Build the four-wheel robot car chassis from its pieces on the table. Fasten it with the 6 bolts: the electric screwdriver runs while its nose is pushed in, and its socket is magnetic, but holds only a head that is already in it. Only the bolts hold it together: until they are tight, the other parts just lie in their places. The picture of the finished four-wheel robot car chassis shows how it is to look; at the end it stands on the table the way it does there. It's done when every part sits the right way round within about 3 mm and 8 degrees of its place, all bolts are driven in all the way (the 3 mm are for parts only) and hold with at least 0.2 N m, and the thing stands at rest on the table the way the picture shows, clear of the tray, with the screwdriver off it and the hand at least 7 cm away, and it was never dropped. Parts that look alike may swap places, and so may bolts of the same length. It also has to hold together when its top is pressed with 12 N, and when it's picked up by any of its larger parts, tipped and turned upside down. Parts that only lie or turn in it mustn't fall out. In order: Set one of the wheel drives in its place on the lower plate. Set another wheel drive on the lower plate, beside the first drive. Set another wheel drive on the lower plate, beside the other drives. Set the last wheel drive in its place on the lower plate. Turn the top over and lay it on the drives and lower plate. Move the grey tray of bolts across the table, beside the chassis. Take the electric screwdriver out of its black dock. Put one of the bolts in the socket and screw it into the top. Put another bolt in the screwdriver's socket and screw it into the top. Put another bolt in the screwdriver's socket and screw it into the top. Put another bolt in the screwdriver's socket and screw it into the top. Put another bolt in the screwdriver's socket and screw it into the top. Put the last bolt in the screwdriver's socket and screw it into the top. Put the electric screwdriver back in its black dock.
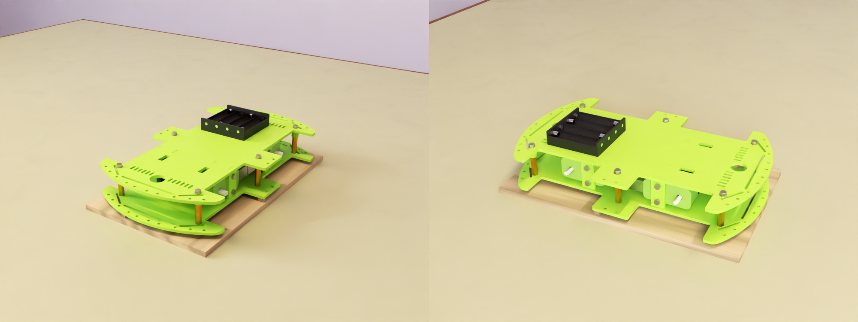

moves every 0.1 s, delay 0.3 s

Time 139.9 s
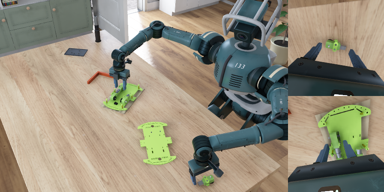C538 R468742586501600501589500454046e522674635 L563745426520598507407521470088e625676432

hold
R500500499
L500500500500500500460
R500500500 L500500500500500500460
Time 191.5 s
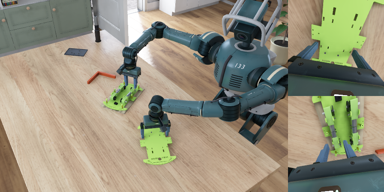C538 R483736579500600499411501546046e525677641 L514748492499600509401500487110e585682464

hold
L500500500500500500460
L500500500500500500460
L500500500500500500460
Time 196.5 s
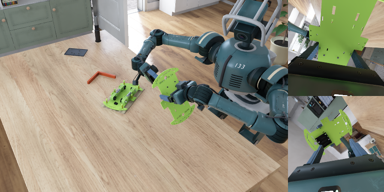C538 R525693522553501415542587527084e523689639 L531684500453540578423525441102e623680432

R506500490 L511531501520498501500
R502500496 L509524500515499500500
L506513501508500500500
L502506501503500500500
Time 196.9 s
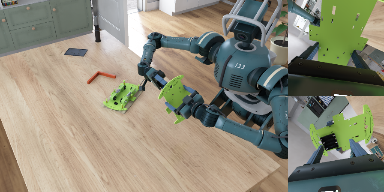C538 R532693511553500415543586527084e520690631 L536694502447509584427545449102e634699430

hold
hold
hold
hold
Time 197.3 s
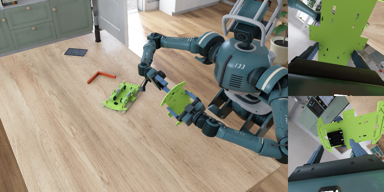C538 R532693511553500415543586527084e519690631 L538699501446500584427550454102e639709432

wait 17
R502500498
R505500494
R508501489e496497491
R512501483
R513500481
R512499483
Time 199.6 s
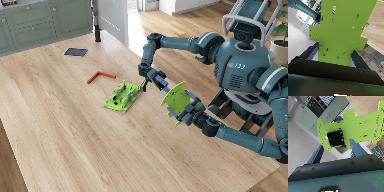C538 R533693510553500415543586527084e519690630 L538699502446500584427550454102e639709432

R509501487
R505500491
R502500495
R501500498
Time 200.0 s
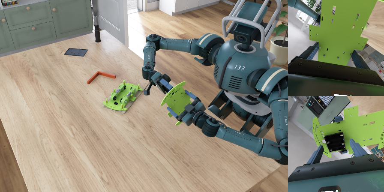C538 R538693503553500415543586527084e517690624 L538699502446500584427550454102e638710431

hold
hold
R500500500500500500460
R500500500500500500460
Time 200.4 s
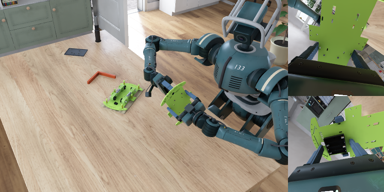C538 R539693500553500415543586527084e516690621 L538699502446500584427550454102e638710431

R500500500500500500460
R500500500500500500460
R500500500500500500460
R500500500500500500490
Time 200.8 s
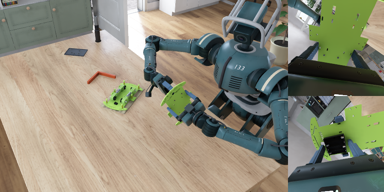C538 R539693500553500415543586527070e516690621 L538699502446500584427550454102e638710431

R500500500500500500490
R500500500500500500490
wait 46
L500500500500500500514
hold
hold
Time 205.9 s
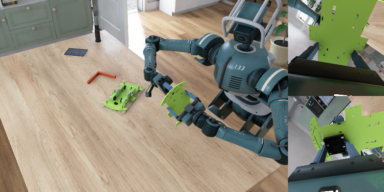C538 R539693500553500415543586527058e516690621 L538699502446500584427550454102e638710431

hold
R500499501 L502500497
R499499502 L507500491
R497499503 L513500482
R495499505501500500500 L519501471
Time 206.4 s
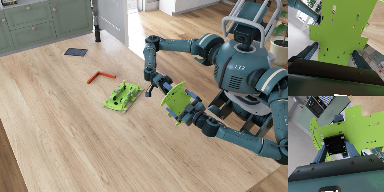C538 R539693500553500415542586527058e516690621 L538699502446500584427550454110e638710431

R490496509504500501500 L523502466496501500500
R483490515509500503500 L523503469490501500500
R477484519514500504500 L520503476484501500500
R472480523519501505500 L518505484478502499500
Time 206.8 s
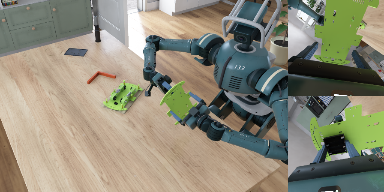C538 R538693501553501415542586528058e516689622 L543700494446500584427550453110e645709430

R468482525522502506500 L516506488474504499500
R465489527524503507500 L515505488472505499500
R462497528525503508500 L515505487472506498500
R462503530525503508500 L516505487472506498500
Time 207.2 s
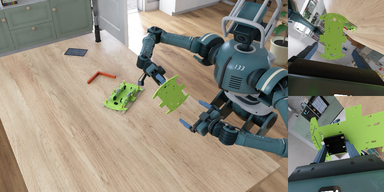C538 R529687509552520417538581544058e519677627 L552701483448519583426539445110e655702428

R461505531524504508500e506475493 L516505486473507497500
R461505531524505508500 L516504486474509496500
R461504531524506509500 L516504487474511496500
R460504530524506510500 L517504486474511495500
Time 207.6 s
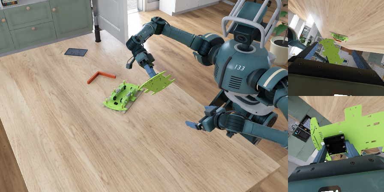C538 R514685522545553428533565569058e522664628 L559703478454552573422516440110e656693427

R460504531524506510500 L517504486475512494500
R460506532524507511500 L517503486476513493500
R462513532523507511500 L517503486476513492500
R468525527519506509500 L518502486477514492500
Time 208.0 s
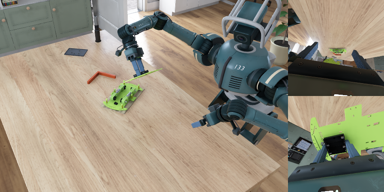C538 R497687535532580448533542585058e524655623 L566705472467578553414498449110e653687427

R474538521515505508500 L518502486478514491500
R478546518513504507500e492516499 L518502486479514490500
R481549516511503506500 L515501488482512490500
R481549515510503506500e491519499 L510501490488509492500e495487502
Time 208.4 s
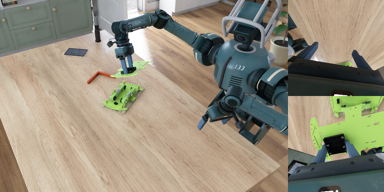C538 R482692549516595474538518591058e524651617 L573706466484595527405492469110e648682427

R481546514510504506500e491521499 L506500494493505495500
R484542512508503505500 L503500497497502498500
R489536509506502504500
R495531505
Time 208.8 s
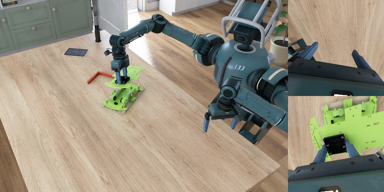C538 R473713556506599491542506590058e521658616 L579707460499600503401499487110e644677428

R499525502
R500524501
R499520501501500500500
R500515500
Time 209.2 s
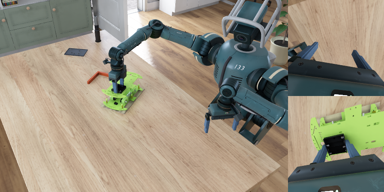C538 R468729560500600500545500589058e518664616 L580707459501600500401501489110e644676428

R500508499
hold
hold
hold
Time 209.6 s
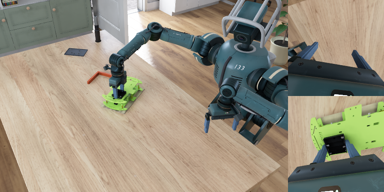C538 R468737561500600500545500589058e517668615 L580707459501600500401501489110e644676428

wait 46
R500501501
R500503500500500501500
R500506500
R499505501499499501500
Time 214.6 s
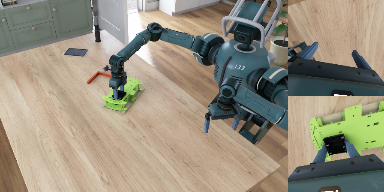C538 R468738560500600500545500589058e517668615 L580707459501600500401501489110e644676428

R499504501
R502502499499501501500
R503502498499502500500 L500500500
R500502500499501501500
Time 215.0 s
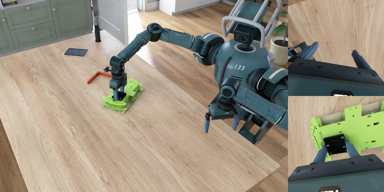C538 R468740561499600500545501589058e517669616 L580707459501600500401501489110e644676428

R497502501499499501500
R500502500499500500500
R501502499499502501500
R499502500499500501500
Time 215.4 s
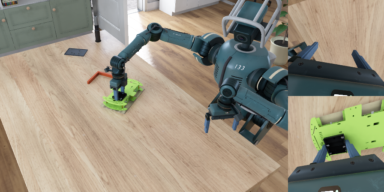C538 R468740560499600500546501589058e517669616 L580707459501600500401501489110e644676428

R498502501499499500500
R500502500499500501500
R502502499499501501500
R499502500499500500500
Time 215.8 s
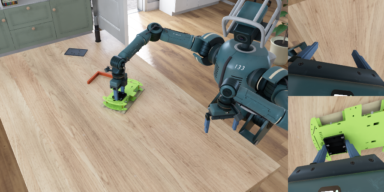C538 R468740561499600500546501589058e517669616 L580707459501600500401501489110e644676428

R497502500499499500500
R500502499499500501500
R502502498499501501500
R499502499499500501500
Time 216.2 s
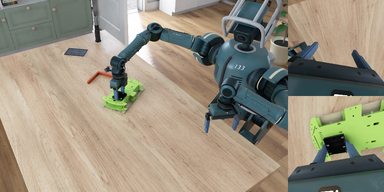C538 R468740561499600500546501589058e517669616 L580707459501600500401501489110e644676428

R497502500499499500500
R500502499499501501500
R502502499
R499502500499499500500
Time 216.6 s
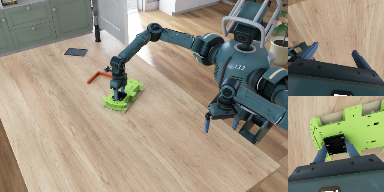C538 R468740560499600500545501589058e517669616 L580707459501600500401501489110e644676428

R497502501
R499502500499501501500
R502502499
R500502500499500501500
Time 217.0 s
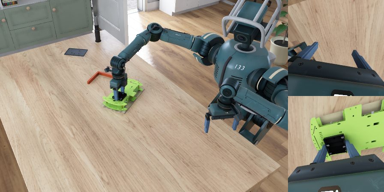C538 R468740560499600500545501589058e517669615 L580707459501600500401501489110e644676428

R498502501499499500500
R501502500499500500500
R503502500500501500500
R500502501500500500500
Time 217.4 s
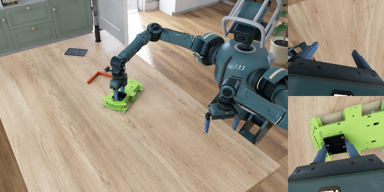C538 R468740560498600500546501589058e517669616 L580707459501600500401501489110e644676428

R497501501499499500500
R500500500499500500500
R502500499499501500500
R501501499500501500500
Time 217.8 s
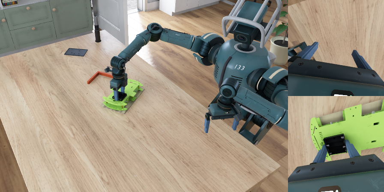C538 R468741560499600500546501589058e517669616 L580707459501600500401501489110e644676428

R499501500500500500500
R499501500
R499501500500500500500
hold
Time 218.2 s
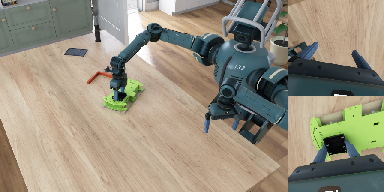C538 R468741560499600500546501589058e517669616 L580707459501600500401501489110e644676428

hold
hold
hold
hold
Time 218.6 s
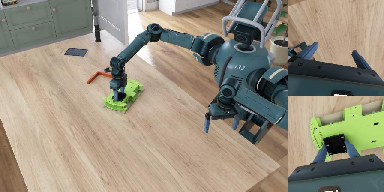C538 R468741560499600500546501589058e517670615 L580707459501600500401501489110e644676428

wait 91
R500501500500500500516
hold
hold
hold
hold
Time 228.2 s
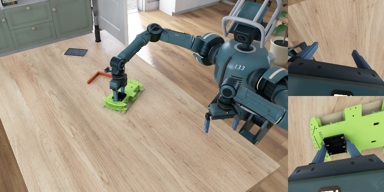C538 R468741560499600500546501589068e517670615 L580707459501600500401501489110e644676428

R500496500
R499490500
R499479499
R500469498
R501462499
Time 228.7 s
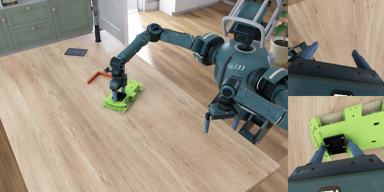C538 R468741560499600500546500589074e517669615 L580707459501600500401501489110e644676428

R501460500
R501466500
R500476500
R500487500
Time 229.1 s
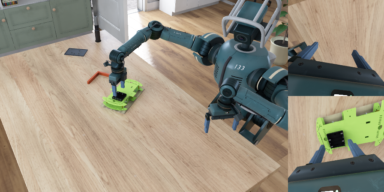C538 R468729560499600500546501589074e518665616 L580707459501600500401501489110e644676428

R500495500
hold
hold
hold
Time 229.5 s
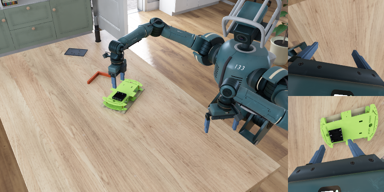C538 R468718560499600500546501589074e519661616 L580707459501600500401501489110e644676428

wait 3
B500499500
B500497500
B500495500
B500493500
B499491500
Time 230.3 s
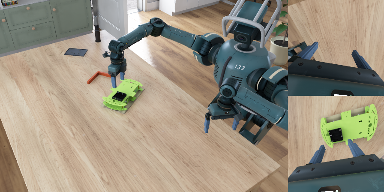C538 R468717560499600500546501589074e519661616 L580707460501600500401501489110e643676428

B499489500
B499487500
B499485500
B499483500
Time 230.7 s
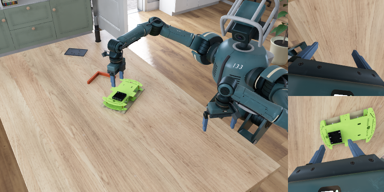C538 R466717563499600500546501589074e518661618 L578707462501600500401501489110e642676430

B499481500
B499479500
B499477500
B499475500
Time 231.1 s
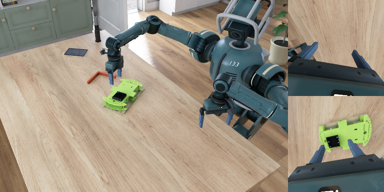C538 R463717569499600500546501589074e515661623 L575707468501600500401501489110e639676436

B498474500
B498472500
B498471500
B499469500
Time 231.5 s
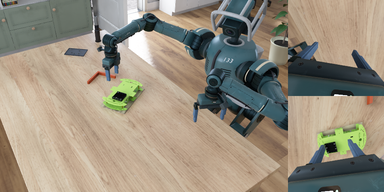C538 R458717578499600500546501589074e510661632 L570707477501600500401501489110e634676444

B499468500
B498467500
B498465500
B498464500
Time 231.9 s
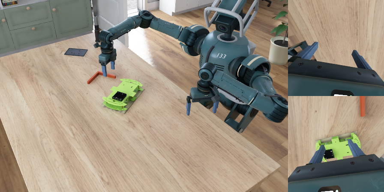C538 R452717589499600500546501589074e504661643 L564707488501600500401501489110e629676455

B498463500
B498462500
B498461500
B498461500
